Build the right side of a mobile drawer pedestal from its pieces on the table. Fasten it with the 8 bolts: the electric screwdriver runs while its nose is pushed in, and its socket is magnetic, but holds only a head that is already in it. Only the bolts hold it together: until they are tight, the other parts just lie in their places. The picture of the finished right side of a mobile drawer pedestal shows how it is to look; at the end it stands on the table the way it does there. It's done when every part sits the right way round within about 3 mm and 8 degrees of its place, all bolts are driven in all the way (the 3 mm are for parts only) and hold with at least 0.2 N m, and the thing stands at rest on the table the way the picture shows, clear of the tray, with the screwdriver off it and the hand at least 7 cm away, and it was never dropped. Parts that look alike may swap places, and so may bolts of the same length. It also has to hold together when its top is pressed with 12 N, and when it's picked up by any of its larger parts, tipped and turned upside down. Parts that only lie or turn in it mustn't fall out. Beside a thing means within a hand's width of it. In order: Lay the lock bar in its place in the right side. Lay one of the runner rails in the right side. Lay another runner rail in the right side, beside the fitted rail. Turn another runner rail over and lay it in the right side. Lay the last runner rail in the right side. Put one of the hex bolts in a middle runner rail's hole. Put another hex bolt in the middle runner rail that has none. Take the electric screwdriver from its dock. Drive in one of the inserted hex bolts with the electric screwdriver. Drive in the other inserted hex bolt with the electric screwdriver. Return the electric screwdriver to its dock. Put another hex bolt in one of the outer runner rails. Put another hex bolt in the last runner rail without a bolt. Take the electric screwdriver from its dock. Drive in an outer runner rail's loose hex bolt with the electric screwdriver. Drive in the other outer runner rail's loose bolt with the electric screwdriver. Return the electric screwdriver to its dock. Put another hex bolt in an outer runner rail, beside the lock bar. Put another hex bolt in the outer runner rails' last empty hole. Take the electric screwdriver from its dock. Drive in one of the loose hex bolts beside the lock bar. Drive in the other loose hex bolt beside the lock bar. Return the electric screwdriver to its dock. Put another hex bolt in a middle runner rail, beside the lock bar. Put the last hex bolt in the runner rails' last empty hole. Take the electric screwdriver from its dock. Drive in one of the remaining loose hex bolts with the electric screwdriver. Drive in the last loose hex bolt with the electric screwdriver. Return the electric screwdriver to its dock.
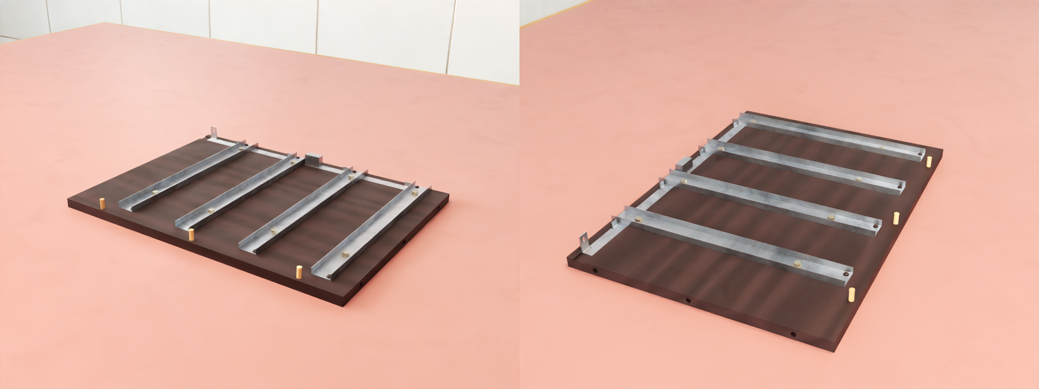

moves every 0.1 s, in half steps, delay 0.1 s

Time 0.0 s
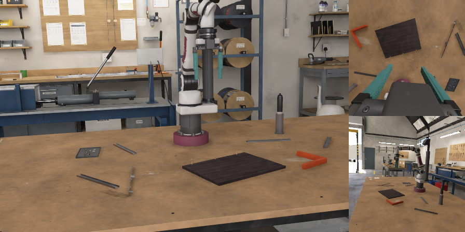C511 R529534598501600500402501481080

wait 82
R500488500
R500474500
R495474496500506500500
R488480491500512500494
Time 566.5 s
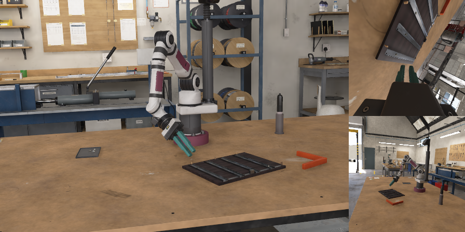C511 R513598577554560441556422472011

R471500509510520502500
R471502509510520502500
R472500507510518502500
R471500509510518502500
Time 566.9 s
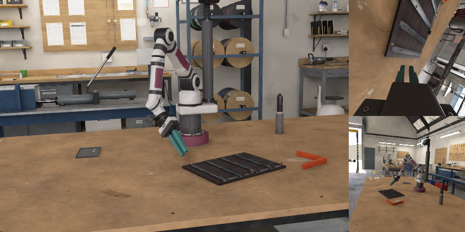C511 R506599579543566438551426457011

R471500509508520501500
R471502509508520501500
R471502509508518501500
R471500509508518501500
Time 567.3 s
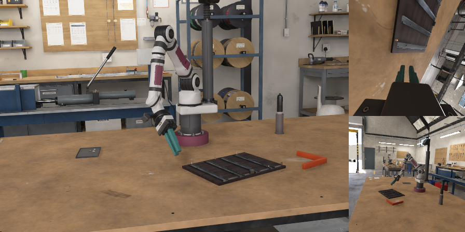C511 R499599581534570437544429445011

R472500511508520501500
R472502511508520501500
R472500511508518501500
R472500511508518501500
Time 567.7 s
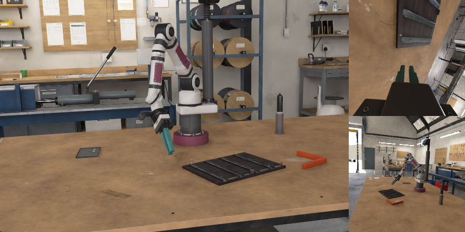C511 R493599583524574437536433435011

R473502509509520499500
R473502509509520499500
R472500511508518501500
R472500513506518500500
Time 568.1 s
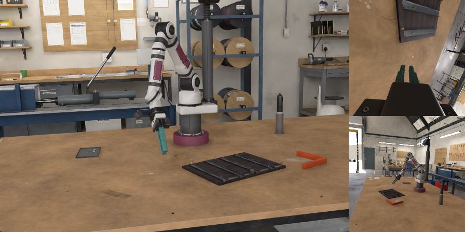C511 R487599585516578439525437427011

R474500512506518500500
R474500512506520500500
R472502511506520500500
R472502511506518500500
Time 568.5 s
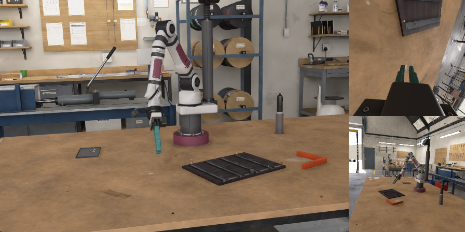C511 R480599587507580441514440421011

R474500512506518500500
R474500514507520498500
R474500514507520498500
R474500512506520500500
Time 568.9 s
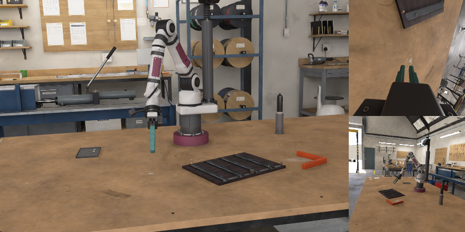C511 R474600590500583444502444417011

R474502512506520500500
R474502512506518500500
R474500514507518498500
R475500514505520498500
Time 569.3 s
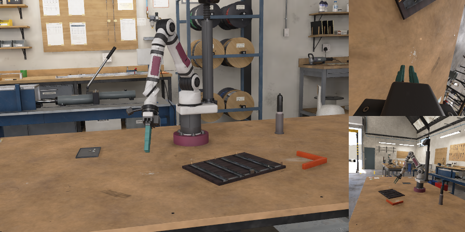C511 R469600592494585448491448415011

R475500514504520500500
R474500514504520500500
R474502514505520498500
R475502514505520498500
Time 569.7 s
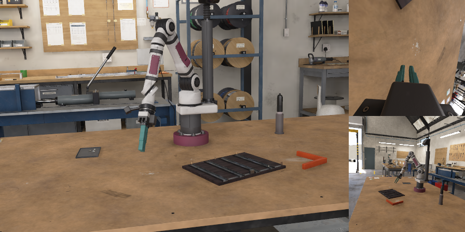C511 R463600595487587453478451416011

R475500514504520500500
R475500514504520500500
R475500514505520498500
R484500509504514500500
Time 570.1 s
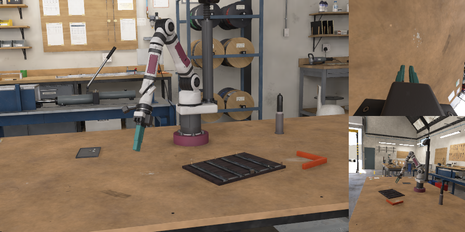C511 R457601599482589459463455419011

hold
R497498501500500500500
hold
R500500500
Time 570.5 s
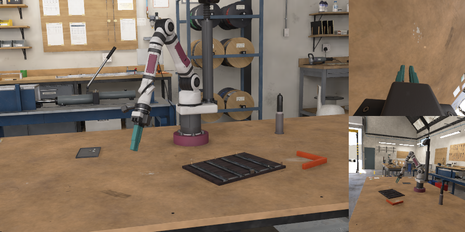C511 R456601600480590461459456420011

hold
hold
R492500504503506499500
R483500511503514499500
R477500515503520497500
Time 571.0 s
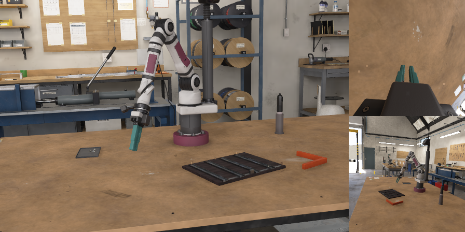C511 R454601601479590463455457422011

R475500516503522497500
R475502516505522498500
R475502516505520498500
R475500516503520497500
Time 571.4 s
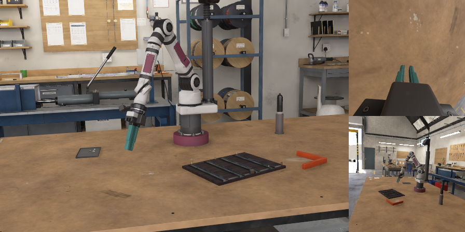C511 R449602604476592468444460428011

R477500517503522497500
R477500517503522497500
R475498516503522497500
R475498516503522497500
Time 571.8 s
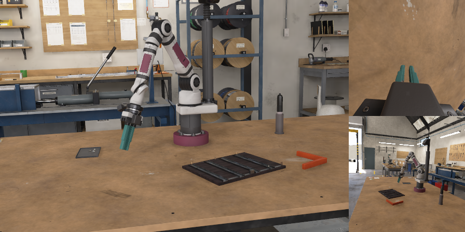C511 R443602608474593475430464439011

R475500516503522497500
R477500517503522497500
R476500519503522499500
R476502519501522498500
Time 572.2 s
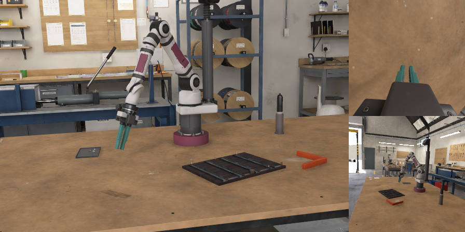C511 R438602611472594481421467449011

R477502517501524496500
R477500517503524497500
R476500519503522497500
R476502519501522496500
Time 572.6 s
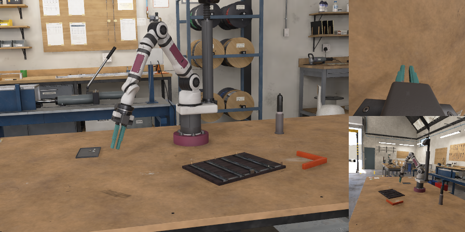C511 R432603616472595488411470465011

R478502520501524496500
R478502520501524496500
R478502520501524496500
R478502520500524496500
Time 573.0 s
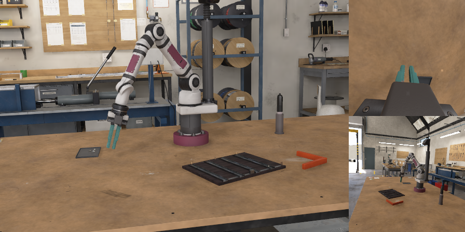C511 R428603620474596493406473479011

R478502520500524496500
R478502520501524496500
R478502520501524496500
R480502520500524496500
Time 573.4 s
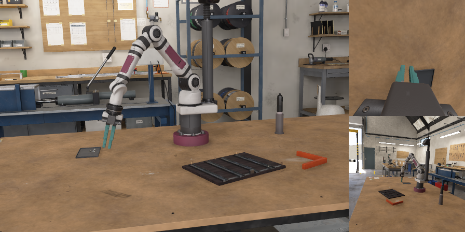C511 R422604625477597498403477499011

R480502520500524496500
R480502520500524496500
R479502522500524496500
R479502522499524497500
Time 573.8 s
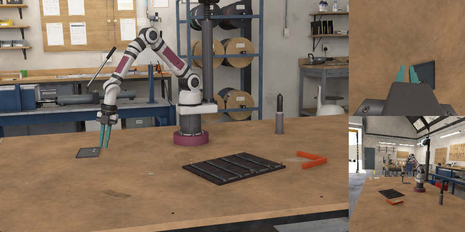C511 R418604629480598501403480515011

R477504521499526497500
R478504520500526496500
R479502522498524495500
R481502523498524495500
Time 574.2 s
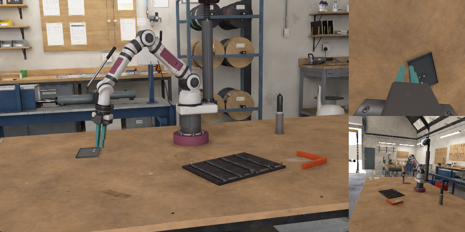C511 R412605634485599503408485536011

R479504522500524496500
R479504522498524495500
R479502522497526497500
R479502522497526497500
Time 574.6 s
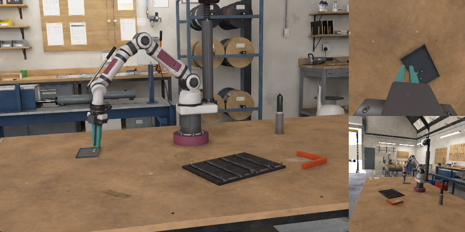C511 R408606639489599504415489551011

R481504523498524495500
R480504525498524495500
R478504524496526494500
R478502524495526496500
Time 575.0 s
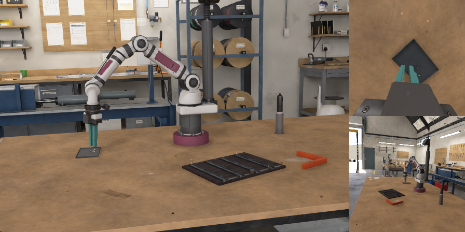C511 R404607644494600504426493566011

R481502523497524497500
R481504523497524497500
R480506525496524494500
R484512520495520496500
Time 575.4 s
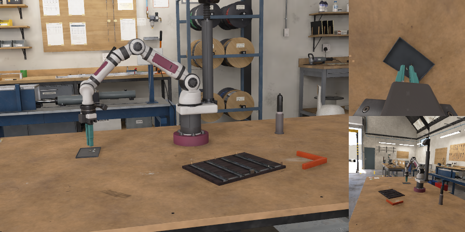C511 R399608650499600501441499581011

R489518513496514499500
R493522508
R497520503500502500500
R500514500
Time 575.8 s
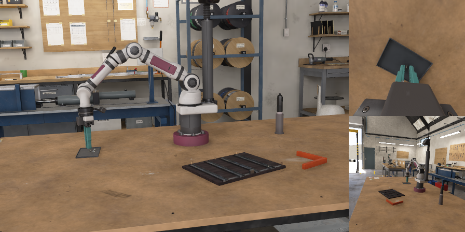C511 R397612652500600499447501585011

hold
hold
R500500500
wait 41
R500502500
R500504500
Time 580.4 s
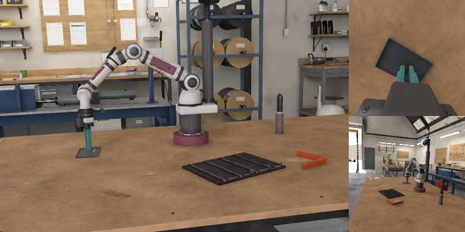C511 R397613652500600499447501585011

R500508500
R500510500
R500510500
R500508500
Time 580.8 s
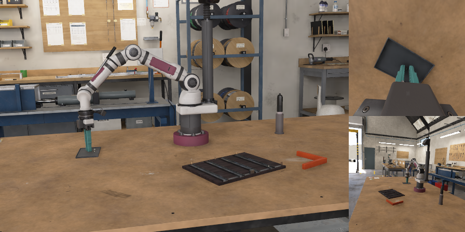C511 R397615652500600499447501585011

hold
R500502500500498500497
hold
R500500500500500500506
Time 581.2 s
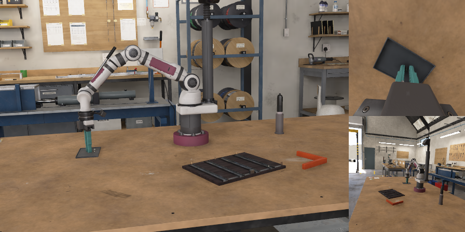C511 R397616652500600499446501584011

R500500500500500500506
R500500500500500500506
hold
hold
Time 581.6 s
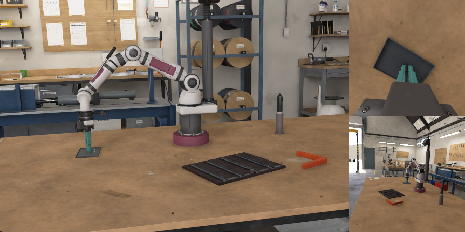C511 R397616652500600499446501584006

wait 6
R499500502
R498498506
R499498508
R498498512
R498500512500502500500
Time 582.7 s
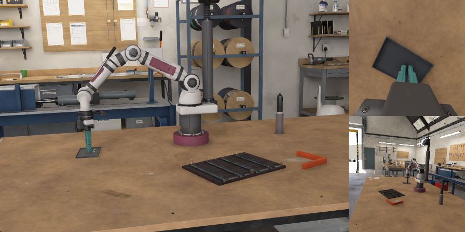C511 R397615654500600499446501584006

R499502508
R500502506
hold
hold
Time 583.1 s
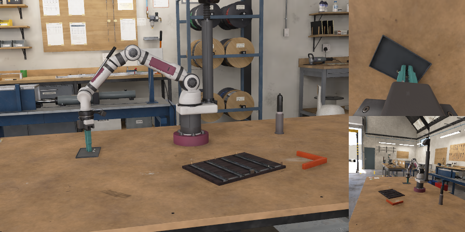C511 R397616655500600499447501585006

hold
hold
R500500500500500500514
R500500500500500500505
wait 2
